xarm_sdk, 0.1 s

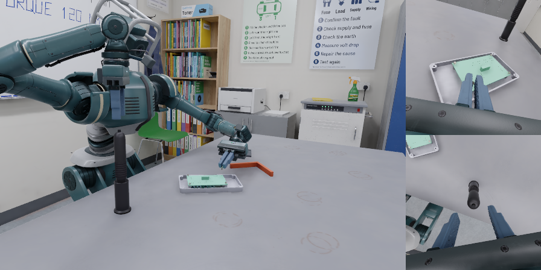R 329 -328 279, 0 0 -100, 58 -81 -1, 52. L 476 33 62, -1 -92 -38, -100 1 0, 6. Base. Camera 856 -839 379, -46 86 -22, 88 48 2
right.set_servo_cartesian([329.3, -327.9, 278.8, -179.6, 0.1, 35.6])
right.set_gripper_position(401)
left.set_servo_cartesian([475.7, 33.3, 61.9, 180.0, -67.4, -90.3])
left.set_gripper_position(46)
base.move(0.0, 0.0, 0.0)

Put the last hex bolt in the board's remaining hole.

right.set_servo_cartesian([329.3, -328.0, 278.8, -179.6, 0.2, 35.5])
left.set_servo_cartesian([475.6, 29.0, 49.6, 179.9, -67.3, -90.1])
left.set_gripper_position(28)
base.move(0.0, -0.1, 0.0)
